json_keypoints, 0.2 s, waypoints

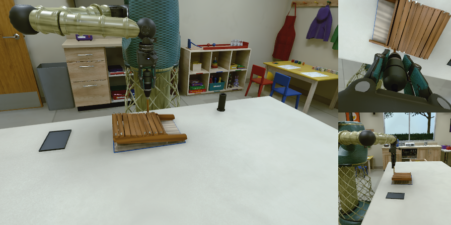R 554 -22 215, 0 0 -100, 18 -98 0, 35. Base. Camera 1463 4 517, -89 8 -45, 8 100 2
{"arm": {"points": [553.9, -21.1, 335.3, 549.0, 5.6, 215.2, 558.9, -48.7, 215.4]}, "base": [0.0, 0.0, 0.000]}

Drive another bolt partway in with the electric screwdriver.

{"arm": {"points": [552.9, -21.6, 334.1, 549.0, 0.3, 214.0, 557.2, -44.2, 214.1]}}
